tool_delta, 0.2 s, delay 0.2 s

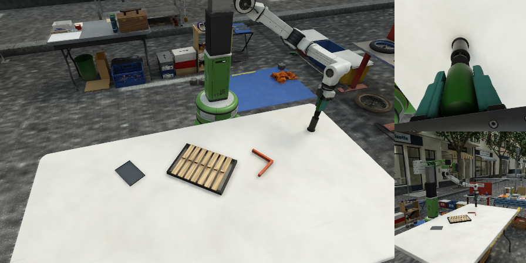R 681 853 1107, -1 100 0, 7 0 -100, 37. Base. Camera 1032, -2 68 73, 100 3 0

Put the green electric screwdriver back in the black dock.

R501500508500500500463 B500500500
